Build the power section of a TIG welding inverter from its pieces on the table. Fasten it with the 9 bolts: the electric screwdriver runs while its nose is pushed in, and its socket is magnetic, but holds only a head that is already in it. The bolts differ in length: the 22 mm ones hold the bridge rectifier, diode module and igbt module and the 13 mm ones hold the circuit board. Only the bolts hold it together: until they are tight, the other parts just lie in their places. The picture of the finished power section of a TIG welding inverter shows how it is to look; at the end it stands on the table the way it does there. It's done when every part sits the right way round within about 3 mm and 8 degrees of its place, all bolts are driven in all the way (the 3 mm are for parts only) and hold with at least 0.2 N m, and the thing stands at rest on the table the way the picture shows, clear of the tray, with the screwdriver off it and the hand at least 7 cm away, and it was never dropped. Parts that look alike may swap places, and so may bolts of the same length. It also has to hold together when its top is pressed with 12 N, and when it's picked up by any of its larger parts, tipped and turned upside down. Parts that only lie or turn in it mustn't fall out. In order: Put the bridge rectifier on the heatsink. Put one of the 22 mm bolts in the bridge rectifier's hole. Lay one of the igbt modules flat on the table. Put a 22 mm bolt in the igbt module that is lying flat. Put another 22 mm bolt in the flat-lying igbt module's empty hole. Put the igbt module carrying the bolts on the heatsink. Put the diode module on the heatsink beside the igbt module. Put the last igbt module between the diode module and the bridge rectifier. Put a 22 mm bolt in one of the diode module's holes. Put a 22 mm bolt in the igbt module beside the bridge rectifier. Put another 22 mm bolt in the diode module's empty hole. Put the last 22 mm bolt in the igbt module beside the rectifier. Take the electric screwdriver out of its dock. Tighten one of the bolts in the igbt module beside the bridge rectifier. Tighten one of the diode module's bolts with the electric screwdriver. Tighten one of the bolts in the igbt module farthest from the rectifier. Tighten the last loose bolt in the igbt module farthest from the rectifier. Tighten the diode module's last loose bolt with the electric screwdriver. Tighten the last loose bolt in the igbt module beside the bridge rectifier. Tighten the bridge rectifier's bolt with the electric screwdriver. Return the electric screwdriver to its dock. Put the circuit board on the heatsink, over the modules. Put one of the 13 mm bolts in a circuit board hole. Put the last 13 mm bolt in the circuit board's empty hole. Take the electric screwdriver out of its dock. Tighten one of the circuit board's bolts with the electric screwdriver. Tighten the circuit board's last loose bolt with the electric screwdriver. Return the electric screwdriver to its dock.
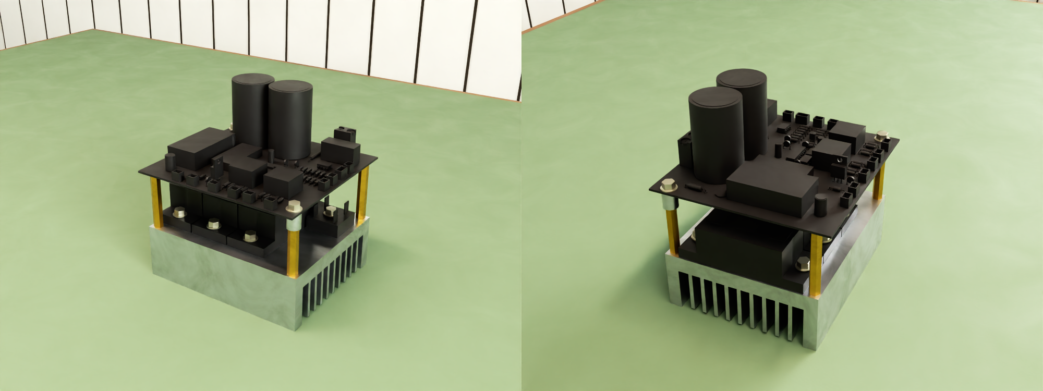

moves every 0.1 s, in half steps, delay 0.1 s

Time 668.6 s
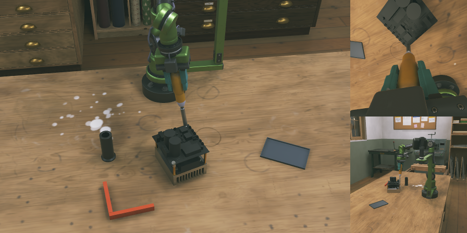C541 R505705516512599500402512514034e490636593

R524502497500502518500
R510502498500500509500
hold
hold
hold
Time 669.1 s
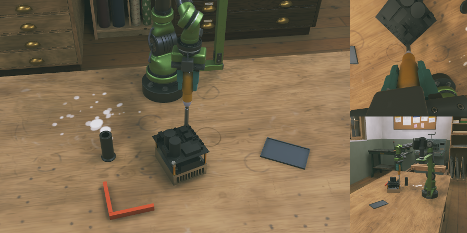C541 R510704515499600500401499514034e492637590

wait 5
R498500499
R498496499
R487496504495500493500
R471498512489500481500
R461502518486500475500
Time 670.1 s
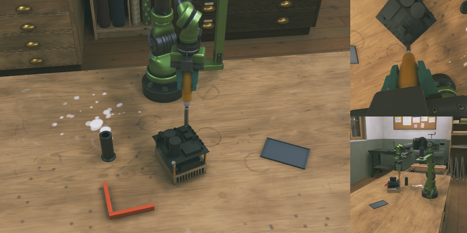C541 R509704516501600499401501514034e491636592

R460504520485500472500
R467506517490500477500e470504541
R478508513493500483500
R489506508496500491500
R494506504
